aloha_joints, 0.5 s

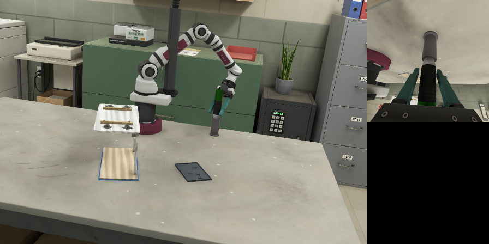R joints -119 45 93 -57 95 125, -49 332 119, 67 -24 -71, 34 94 1, 46. Camera 1778 473 669, -94 -15 -32, -19 98 9
[-2.070, 0.790, 1.624, -0.996, 1.663, 2.180, 0.57]

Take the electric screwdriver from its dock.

[-2.069, 0.788, 1.627, -0.996, 1.661, 2.180, 0.01]
